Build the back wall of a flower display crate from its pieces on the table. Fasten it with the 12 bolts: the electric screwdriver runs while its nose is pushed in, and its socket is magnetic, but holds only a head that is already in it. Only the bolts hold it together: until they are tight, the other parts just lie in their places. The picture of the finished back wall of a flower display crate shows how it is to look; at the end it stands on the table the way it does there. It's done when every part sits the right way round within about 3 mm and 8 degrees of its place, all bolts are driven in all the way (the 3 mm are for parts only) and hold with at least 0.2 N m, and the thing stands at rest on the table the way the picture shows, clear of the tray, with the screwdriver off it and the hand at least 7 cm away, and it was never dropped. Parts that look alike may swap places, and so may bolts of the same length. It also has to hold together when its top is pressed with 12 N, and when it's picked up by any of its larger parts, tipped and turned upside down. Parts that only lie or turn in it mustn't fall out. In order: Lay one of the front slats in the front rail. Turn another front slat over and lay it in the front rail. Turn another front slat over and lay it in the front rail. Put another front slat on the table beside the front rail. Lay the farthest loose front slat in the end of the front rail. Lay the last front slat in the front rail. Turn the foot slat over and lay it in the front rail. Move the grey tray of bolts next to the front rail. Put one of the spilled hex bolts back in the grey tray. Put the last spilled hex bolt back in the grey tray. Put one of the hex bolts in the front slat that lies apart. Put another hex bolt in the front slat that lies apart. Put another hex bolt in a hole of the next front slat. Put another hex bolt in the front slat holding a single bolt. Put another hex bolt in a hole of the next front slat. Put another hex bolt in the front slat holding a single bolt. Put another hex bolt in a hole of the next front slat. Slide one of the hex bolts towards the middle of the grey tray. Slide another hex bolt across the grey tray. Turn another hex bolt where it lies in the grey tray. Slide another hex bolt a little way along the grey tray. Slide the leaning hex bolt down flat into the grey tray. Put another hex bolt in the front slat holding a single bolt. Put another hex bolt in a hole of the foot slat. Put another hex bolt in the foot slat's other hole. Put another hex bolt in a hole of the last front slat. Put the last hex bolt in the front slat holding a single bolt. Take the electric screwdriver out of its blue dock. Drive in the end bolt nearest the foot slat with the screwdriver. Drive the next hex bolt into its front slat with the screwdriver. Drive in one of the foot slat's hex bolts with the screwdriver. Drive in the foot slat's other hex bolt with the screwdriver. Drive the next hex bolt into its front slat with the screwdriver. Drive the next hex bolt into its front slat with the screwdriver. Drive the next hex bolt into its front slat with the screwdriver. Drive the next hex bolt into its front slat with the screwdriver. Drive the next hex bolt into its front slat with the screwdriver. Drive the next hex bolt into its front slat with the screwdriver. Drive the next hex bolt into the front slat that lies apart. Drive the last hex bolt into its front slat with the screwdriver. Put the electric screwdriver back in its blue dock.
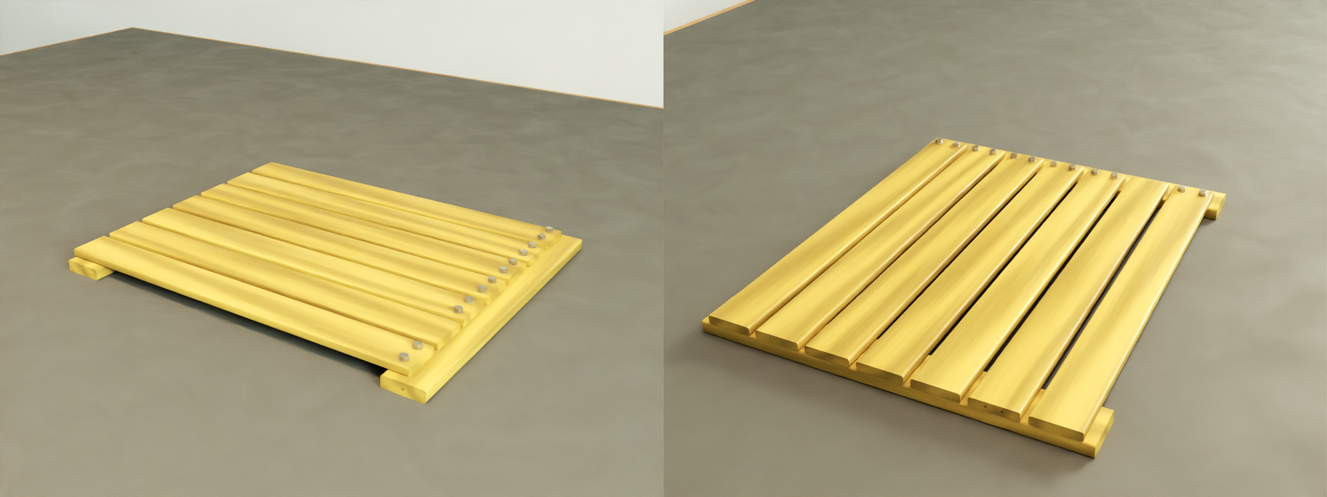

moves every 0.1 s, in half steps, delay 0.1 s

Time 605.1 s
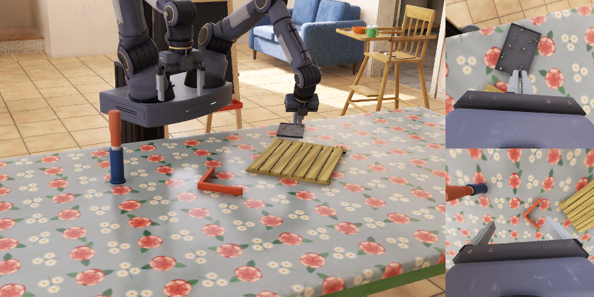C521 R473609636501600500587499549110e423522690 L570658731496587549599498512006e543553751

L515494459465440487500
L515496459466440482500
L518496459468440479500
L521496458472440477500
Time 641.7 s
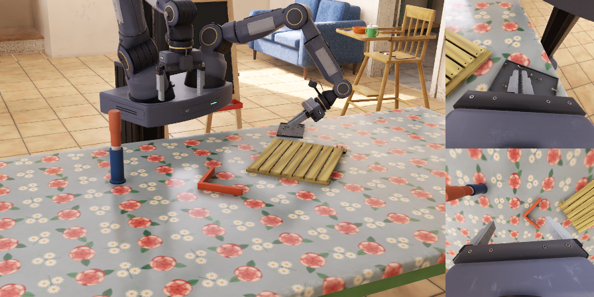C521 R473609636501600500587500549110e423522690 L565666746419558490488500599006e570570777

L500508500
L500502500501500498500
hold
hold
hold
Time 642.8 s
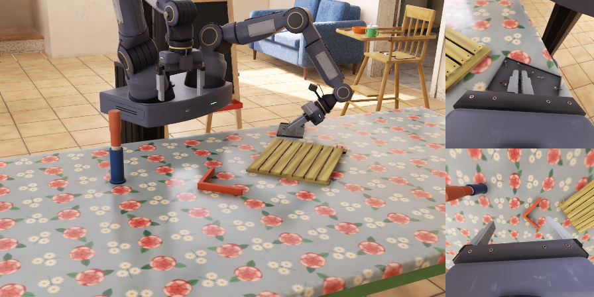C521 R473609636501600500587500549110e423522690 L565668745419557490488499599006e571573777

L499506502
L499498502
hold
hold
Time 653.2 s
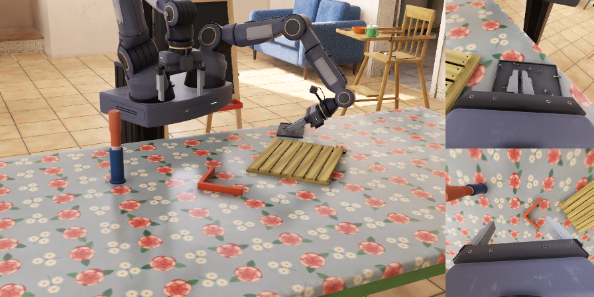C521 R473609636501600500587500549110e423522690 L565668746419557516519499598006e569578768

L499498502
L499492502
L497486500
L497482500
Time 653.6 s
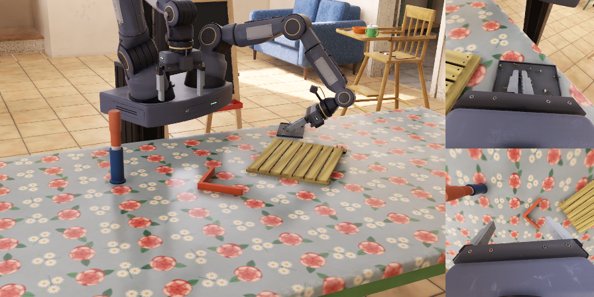C521 R473609636501600500587500549110e423522690 L565668746419557516519499598006e569577768

L499484502
hold
hold
hold
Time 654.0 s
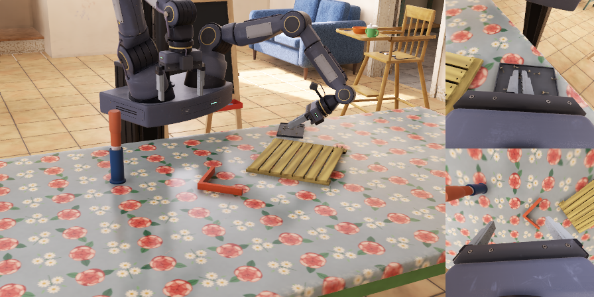C521 R473609636501600500587500549110e423522690 L565665746419557516519499598006e568575769

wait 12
L499496502498500499500
L498490499500500497500
L503484492499498492500
L509478482496496482500
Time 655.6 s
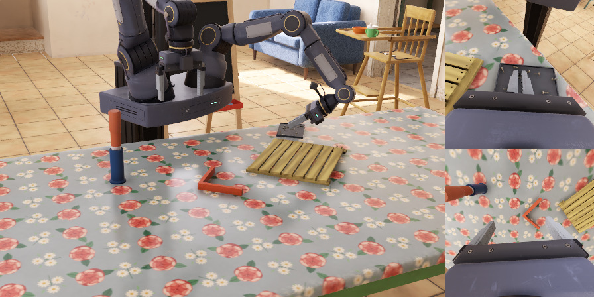C521 R473609636501600500587500549110e423522690 L565665745420558515519499598006e568574769

L515474466495492469500
L521474451494490454500
L528476438494488444500
L532480432495486436500
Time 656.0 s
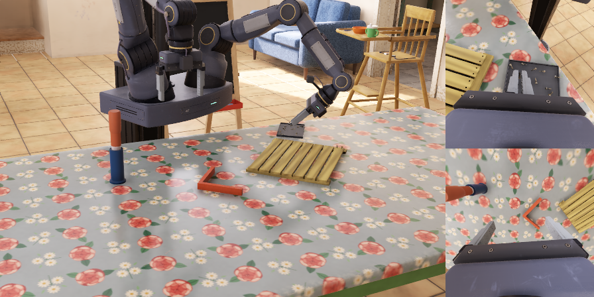C521 R473609636500600500587500549110e423522690 L568660739433574510514499599006e563562768

L535484429495486432500
L536488427496484430500
L537492426499484430500
L539500427502484430500
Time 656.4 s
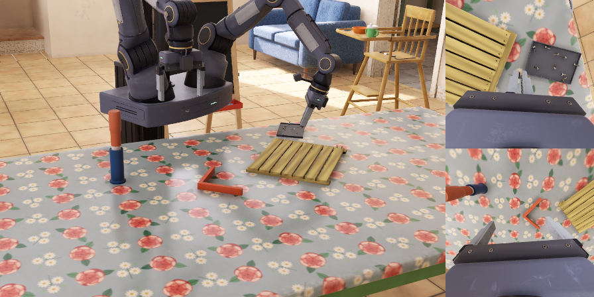C521 R473609636500600500587500549110e423522690 L575657724474597503502498600006e549547763

L538508428504486431500
L532512436506486438500
L525514446506488445500
L520516460505490456500
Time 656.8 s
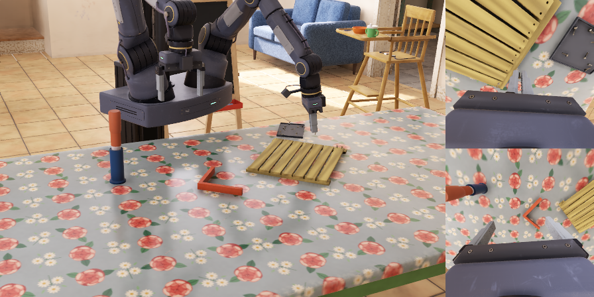C521 R473609636501600500587500549110e423522690 L583658709521598505490497599006e529547746

L513520475504494471500
L508522489502496484500
L504520498
L502514504501500498500
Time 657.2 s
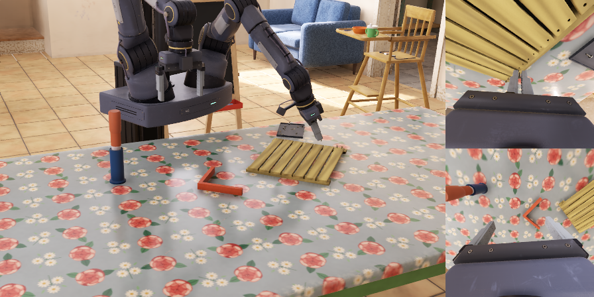C521 R472609636501600500587500549110e423522690 L586662702542590509484497599006e516556734

L502508504
hold
hold
hold
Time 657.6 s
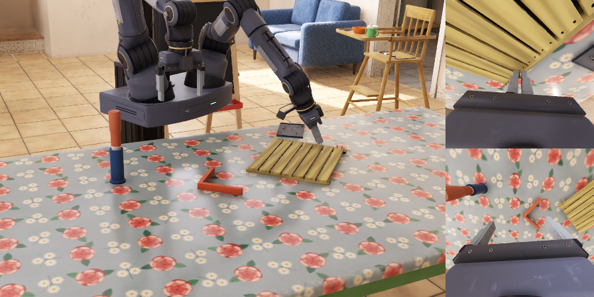C521 R472609636501600500587500549110e423522690 L586664702543590510484497599006e516558733

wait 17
L500500503
L500502503
L500504503
hold
L499500502
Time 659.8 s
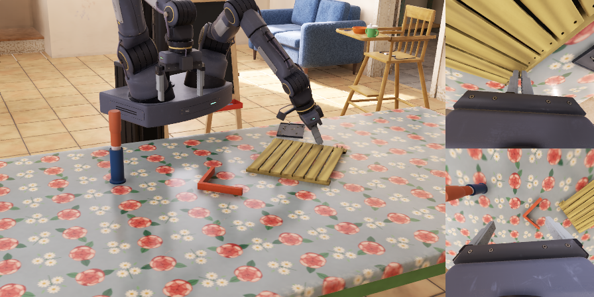C521 R472609636501600500587500549110e423522690 L587665702543590510484497599006e516559733

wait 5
L500500503
L500502503
L500504503
L500504503
L500506503
L500500503
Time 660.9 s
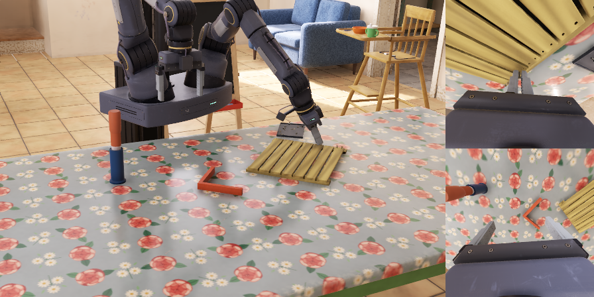C521 R472609636501600500587499549110e423522690 L587665702543590510484497599006e516559732

hold
hold
hold
hold
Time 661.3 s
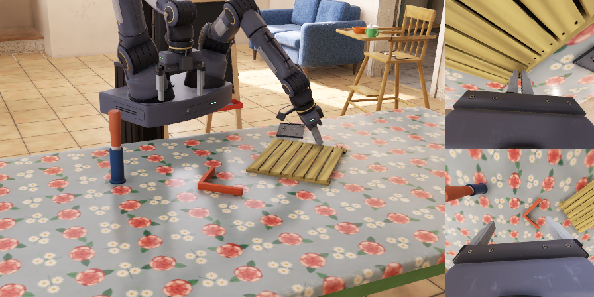C521 R472609636501600500587499549110e423522690 L587665702543590510484497599006e516559732

hold
hold
hold
hold
hold
L499498502
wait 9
L499500502
L499502502
L500504503
L500506503
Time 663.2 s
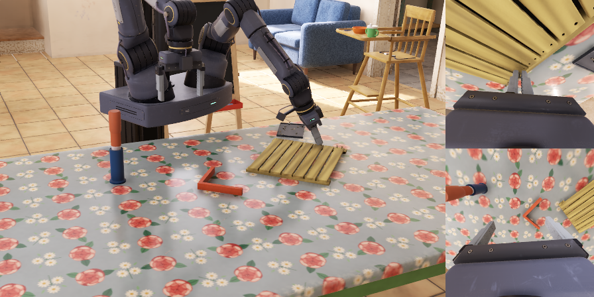C521 R472609636501600500587499549110e423522690 L586665702543590510484497599006e516559732

L500508503
L500500503
hold
hold
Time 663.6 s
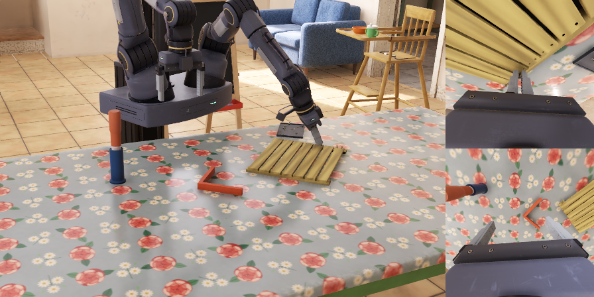C521 R473610636501600500587500549110e423522690 L586665702543590510484497599006e516559732

hold
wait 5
L499498504
hold
L499496502
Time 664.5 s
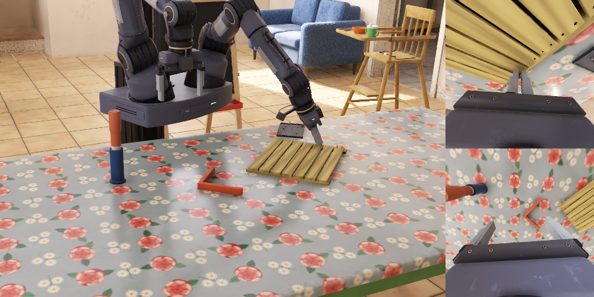C521 R472609636501600500587500549110e423522690 L586665702543590510484497599006e516559732

hold
hold
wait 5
L500500503
L502500504
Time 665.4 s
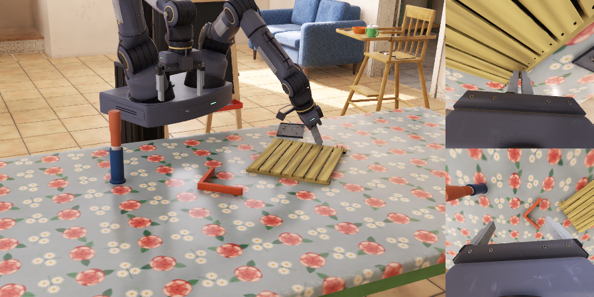C521 R472609636501600500587500549110e423522690 L586665702543590510484497599006e516559732

hold
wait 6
L500500500
L500502500
L499504502
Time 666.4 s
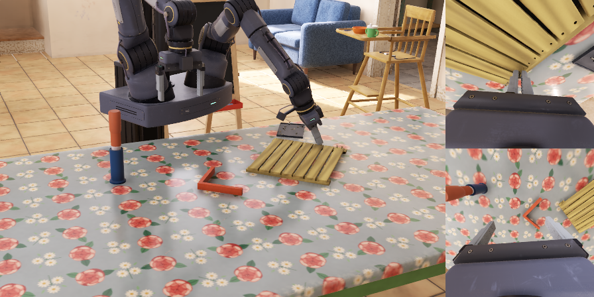C521 R472609636501600500587500549110e423522690 L587665702543590510484497599006e516559732

L500506503
hold
L500498503
hold
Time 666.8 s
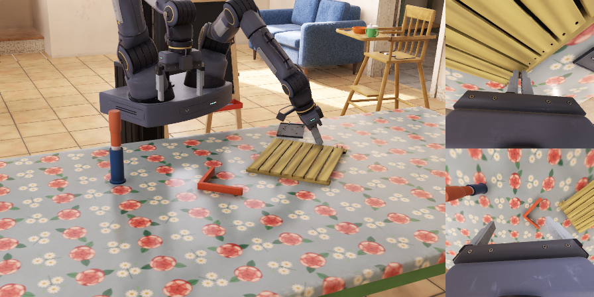C521 R472609636501600500587499549110e423522690 L587665702543590510484497599006e516559732

hold
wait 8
L500498503
hold
hold
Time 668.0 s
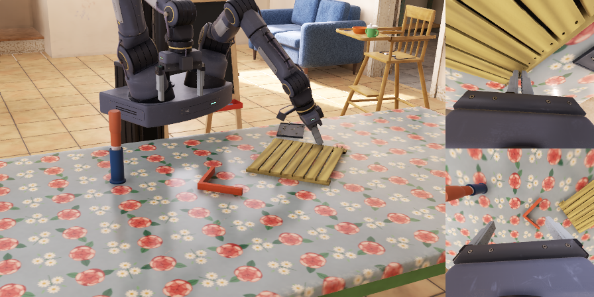C521 R472609636501600500587500549110e423522690 L587665702543590510484497599006e516559732

hold
hold
hold
hold
hold
hold
L498498503
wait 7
L499500502
L499502502
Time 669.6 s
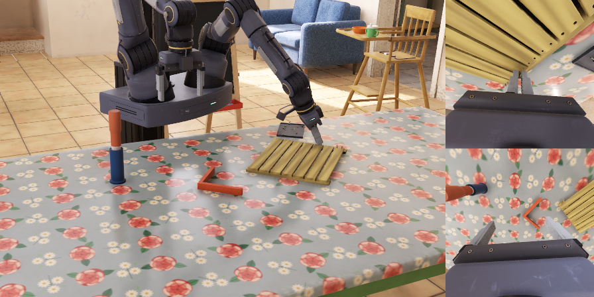C521 R472609636501600500587500549110e423522690 L586665702543590510484497599006e516559733

L499504502
L502504501
L502506501
L500500503
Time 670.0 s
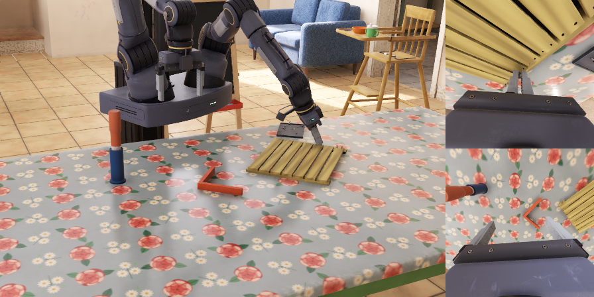C521 R472609636501600500587499549110e423522690 L586665702543590510484497599006e516559732

L500498503
hold
hold
hold
hold
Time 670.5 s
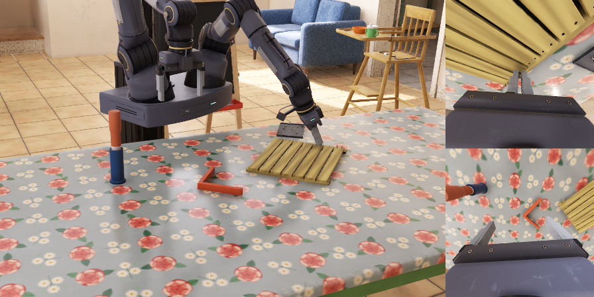C521 R472609636501600500587500549110e423522690 L587665702543590510484497599006e516559732

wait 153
L500496500
L498496499
L498496499
L498498499
hold
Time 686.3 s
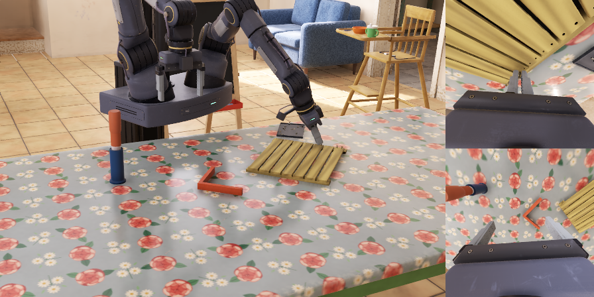C521 R472609636501600500587500549110e423522690 L586665702543590510484497599006e516559732

hold
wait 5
L499500504
hold
hold
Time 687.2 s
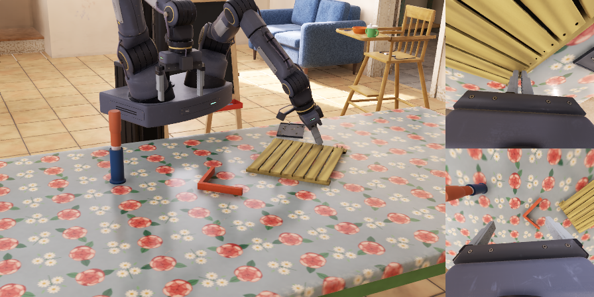C521 R472609636501600500587500549110e423522690 L586665702543590510484497599006e516559732

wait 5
L500500503
L500502503
L500504503
hold
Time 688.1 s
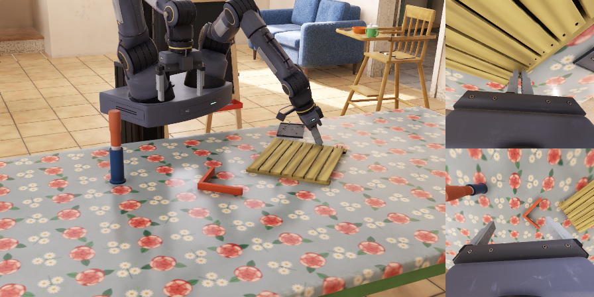C521 R472609636501600500587500549110e423522690 L586666702543590510484497599006e516559732

L499502502
L499502502
L499502502
L499502502
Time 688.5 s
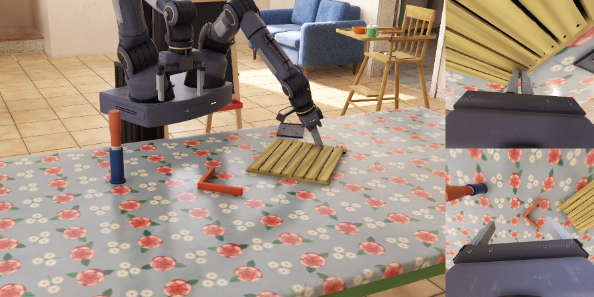C521 R472609636501600500587500549110e423522690 L586666702543590510484497599006e516560732

L499504502
hold
L499504502
L499506502
L500498503
hold
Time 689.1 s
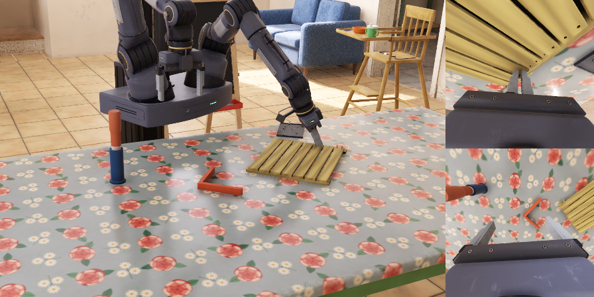C521 R472609636501600500587499549110e423522690 L586667702543590510484497599006e516560732

hold
hold
hold
hold
hold
hold
hold
hold
hold
hold
hold
hold
hold
hold
L499500502
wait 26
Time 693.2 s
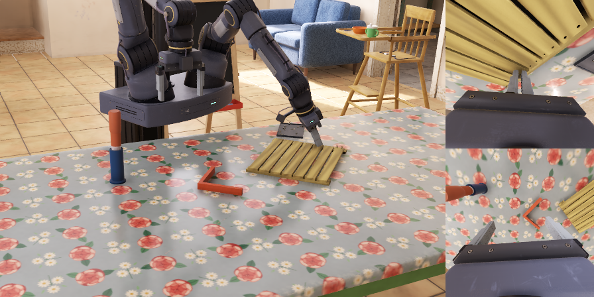C521 R472609636501600500587500549110e423522690 L586667702543590510484497599006e516560732

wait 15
L502500501500500500515
L502500501500500500506
hold
hold
L499500502
hold
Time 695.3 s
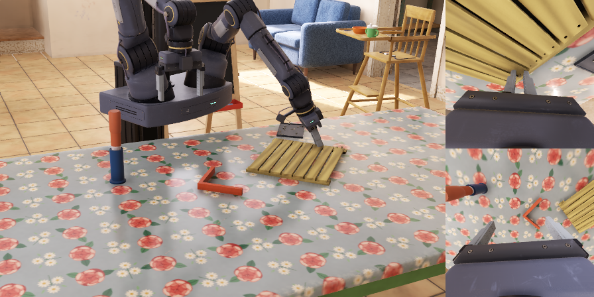C521 R472609636501600500587499549110e423522690 L586667701543590510484497599012e516560732

L499496504
L498492503
L496482502499500502500
L493470502
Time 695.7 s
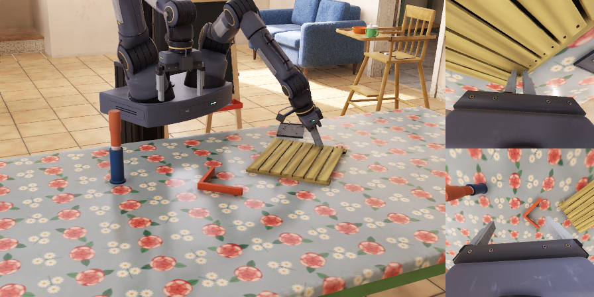C521 R473609636501600500587500549110e423522690 L586666702543590510484497599012e516560732

L490460507498500506504
L486458519498502516500
L483462537496502529500
L481468556494504542500
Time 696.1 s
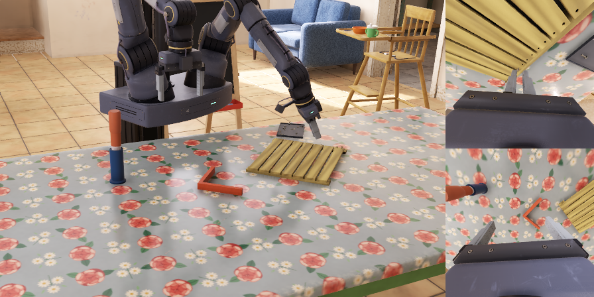C521 R472609636501600500587499549110e423522690 L584659703538592509485497599012e517553737

L479476569491506553500
L478484578492506561500
L474490580494506565500
L472494582493508567500
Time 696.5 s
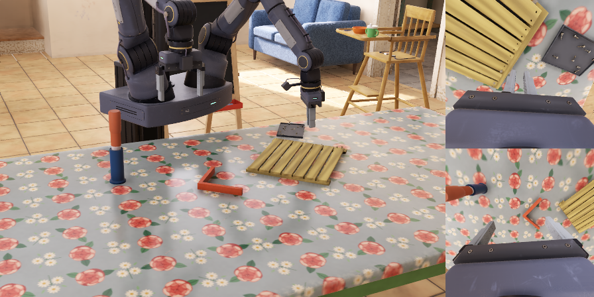C521 R473609636501600500587499549110e423522690 L579654716504600503490497599016e536542755

L474500583492508568500
L476512587492506571500
L477522585495506571500
L477530582497506565500
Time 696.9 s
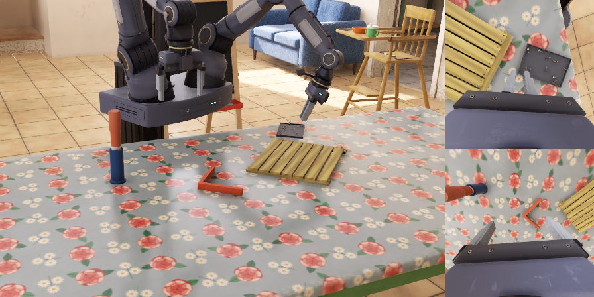C521 R473609636501600500587499549110e423522690 L574654733457590499496499600016e555548770

L478530573497504558500
L482530561500504547500
L490528545500504534500
L493522527500502520500
